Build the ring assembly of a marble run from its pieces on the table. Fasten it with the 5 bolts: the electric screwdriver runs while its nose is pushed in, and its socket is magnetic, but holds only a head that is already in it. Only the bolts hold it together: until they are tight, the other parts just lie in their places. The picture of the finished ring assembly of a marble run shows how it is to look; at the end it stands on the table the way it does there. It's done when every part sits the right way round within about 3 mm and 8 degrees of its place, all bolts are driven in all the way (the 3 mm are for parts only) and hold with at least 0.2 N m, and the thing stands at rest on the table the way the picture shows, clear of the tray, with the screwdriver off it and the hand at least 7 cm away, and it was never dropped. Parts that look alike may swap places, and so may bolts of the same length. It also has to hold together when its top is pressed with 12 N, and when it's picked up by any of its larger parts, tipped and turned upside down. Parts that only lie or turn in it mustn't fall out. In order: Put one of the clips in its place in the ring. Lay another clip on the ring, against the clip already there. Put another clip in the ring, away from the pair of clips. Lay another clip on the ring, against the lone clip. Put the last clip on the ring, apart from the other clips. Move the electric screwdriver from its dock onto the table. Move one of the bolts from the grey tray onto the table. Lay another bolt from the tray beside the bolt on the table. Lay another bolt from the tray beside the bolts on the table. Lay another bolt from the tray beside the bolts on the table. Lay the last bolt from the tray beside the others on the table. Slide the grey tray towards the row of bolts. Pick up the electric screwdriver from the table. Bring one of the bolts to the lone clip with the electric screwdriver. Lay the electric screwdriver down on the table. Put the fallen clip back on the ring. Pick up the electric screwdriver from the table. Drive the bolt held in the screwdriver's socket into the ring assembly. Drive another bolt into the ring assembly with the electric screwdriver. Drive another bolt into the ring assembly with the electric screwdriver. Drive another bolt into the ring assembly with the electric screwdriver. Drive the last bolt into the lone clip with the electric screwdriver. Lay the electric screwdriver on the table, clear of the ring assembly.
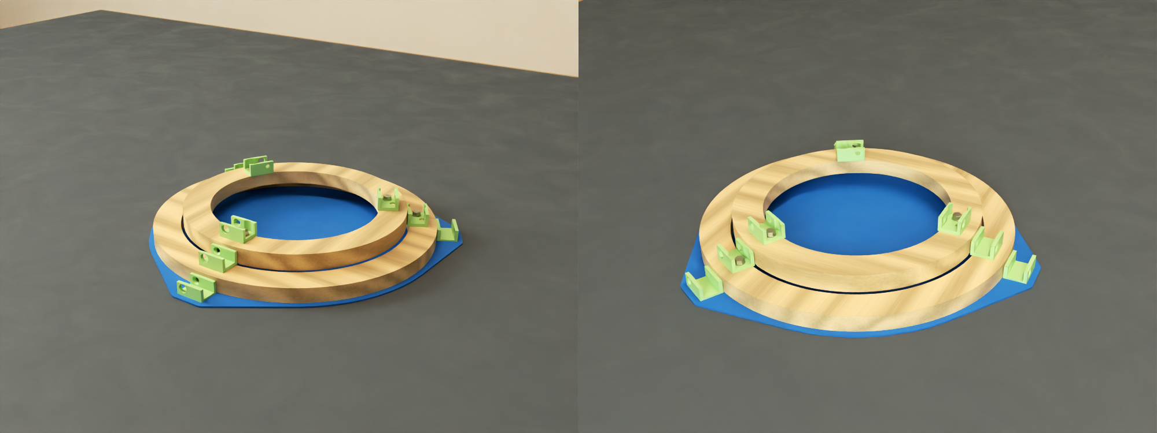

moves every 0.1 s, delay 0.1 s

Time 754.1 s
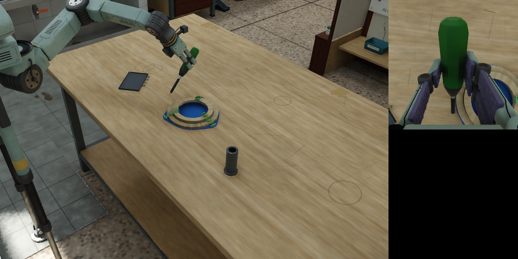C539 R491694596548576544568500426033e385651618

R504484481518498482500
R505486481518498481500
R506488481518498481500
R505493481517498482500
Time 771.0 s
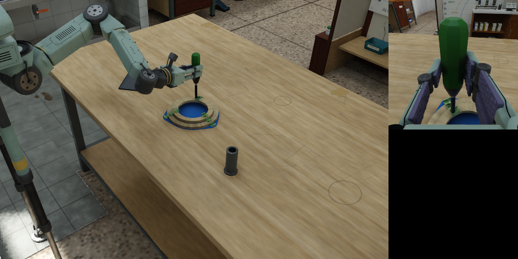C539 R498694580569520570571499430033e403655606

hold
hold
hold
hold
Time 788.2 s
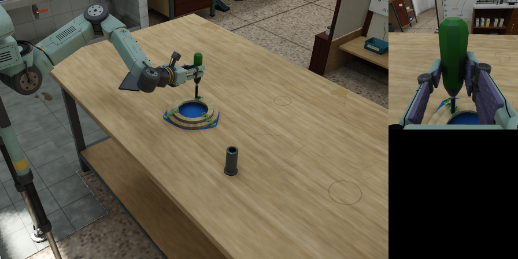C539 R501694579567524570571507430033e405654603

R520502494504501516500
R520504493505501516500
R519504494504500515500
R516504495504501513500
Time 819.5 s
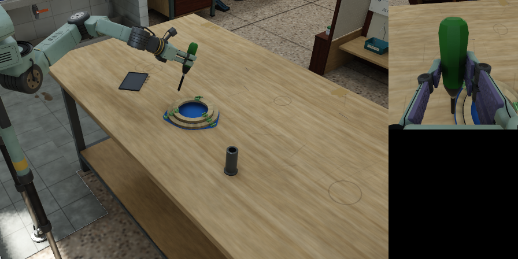C539 R492689592571549551558501418033e384669624

R507495488511487484500e529484481
R506498488512488486500e530472475
R505499490510490489500e526470475
R504500492507493492500e520480479
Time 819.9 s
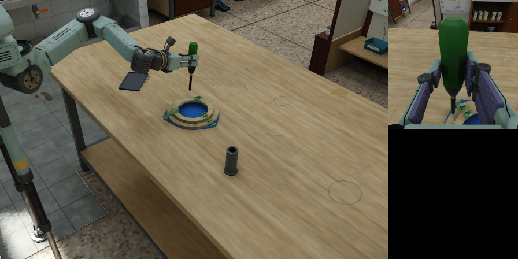C539 R495688587568525568571500429033e395660615

R502499497504496496500
hold
hold
hold
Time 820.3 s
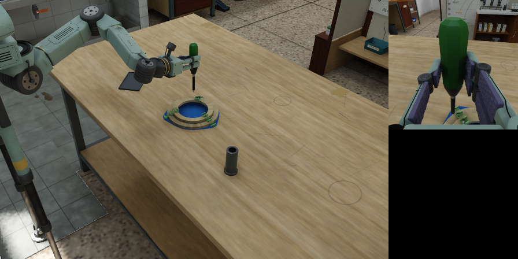C539 R495688587567521572573500432033e398658612

hold
hold
hold
hold
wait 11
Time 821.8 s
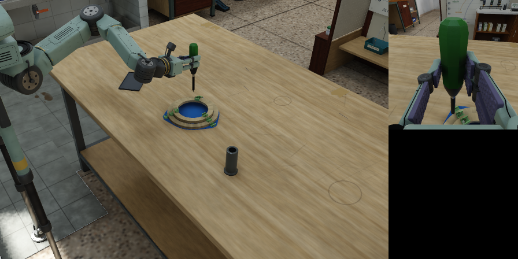C539 R495688587567521571573500432033e398658612

hold
R501500499e502496497
R503501498e503492495
R505502497e505491493
R508504497500500499500e506493492
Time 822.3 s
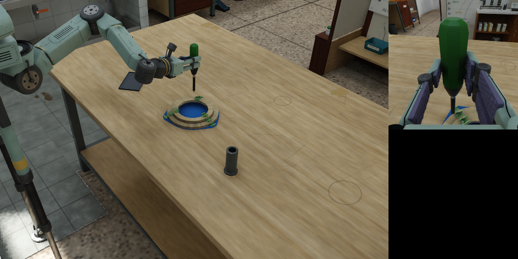C539 R496689586567521572573500432033e399656610

R508507497
R505510497
R502511498
R501509500
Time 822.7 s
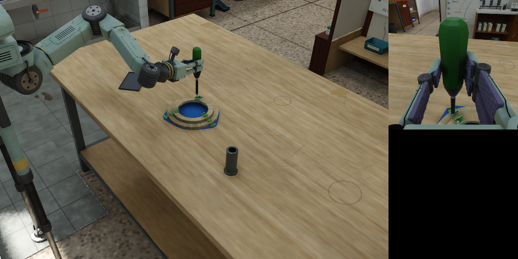C539 R499693585567520572573499432033e402657608

R501507501e502501499
R500505501
R500504500
hold
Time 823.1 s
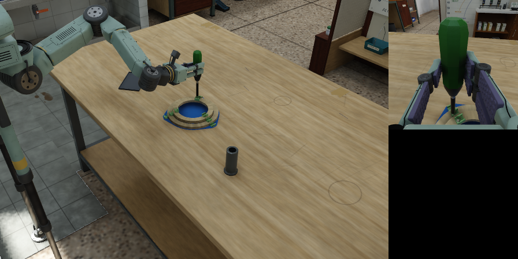C539 R499695585567520572573499432033e402658608

hold
hold
hold
hold
hold
hold
hold
hold
hold
hold
hold
hold
hold
R500501500
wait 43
R501500500
hold
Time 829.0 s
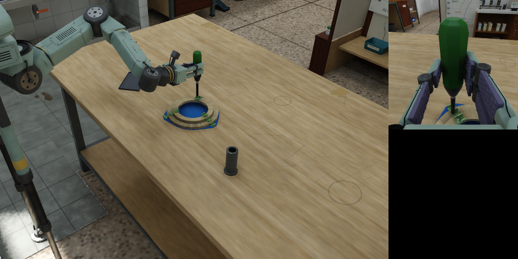C539 R499695585567520572573499432033e402658608

hold
R500500500
R499500500
R499499499
hold
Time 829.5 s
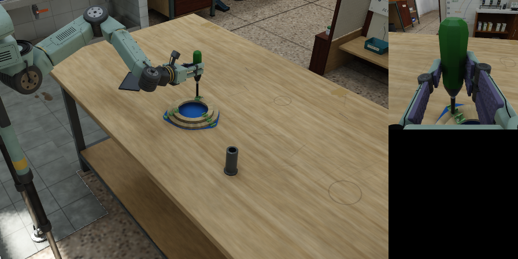C539 R499695585567520572573499432033e402658608

R500500498
R501500499
hold
R502500500
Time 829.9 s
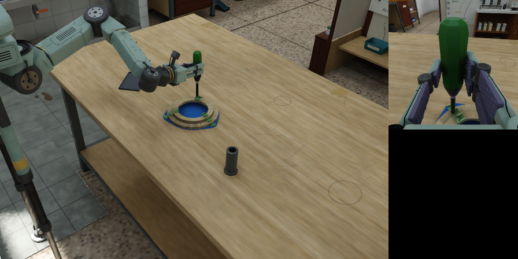C539 R499695585567520572573500432033e403658608

hold
R501500501
hold
R499500502
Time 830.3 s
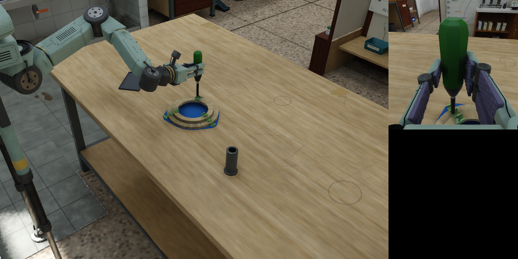C539 R499696585567520572573500432033e403658608

hold
R499499500
R500500498
hold
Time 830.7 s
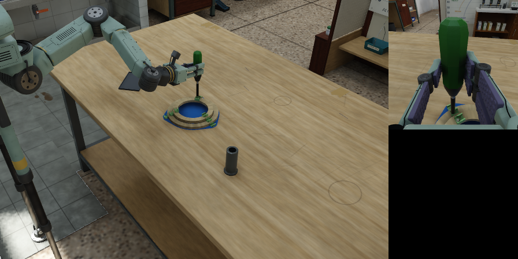C539 R499696585567520571573499432033e402658608

hold
hold
hold
Re499542512
hold
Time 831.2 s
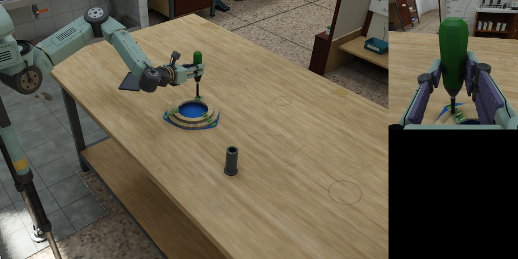C539 R499695585567520571573500432033e403663610

R499501502
hold
hold
hold
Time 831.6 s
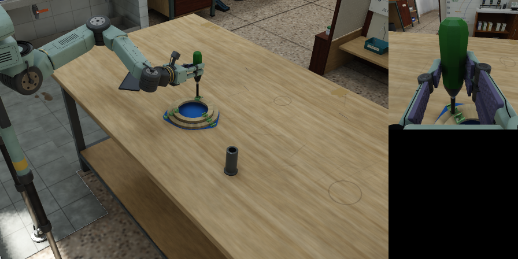C539 R499696585567520572573499432033e402669611

hold
hold
hold
hold
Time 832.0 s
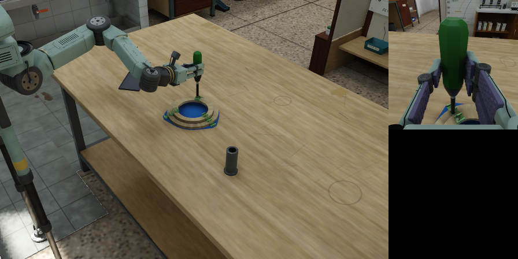C539 R499696585567520572573499432033e402669611

hold
hold
hold
hold
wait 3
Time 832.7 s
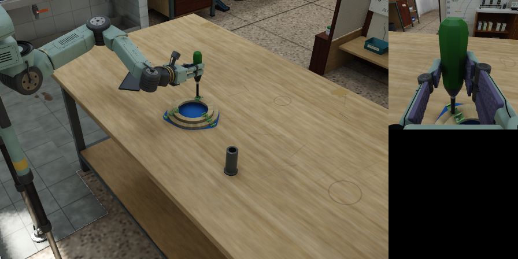C539 R499696585567520572573499432033e402669611

hold
hold
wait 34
R500500500e501495499
Re501491498
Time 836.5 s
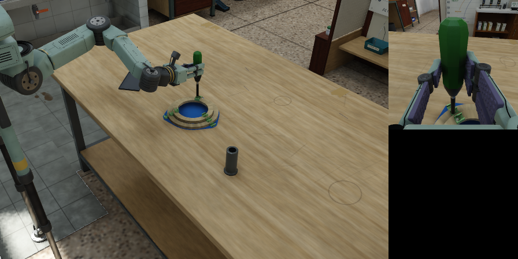C539 R499696585567520572573499432033e402668611

R500501500e501489497
R500502500
Re500494498
hold
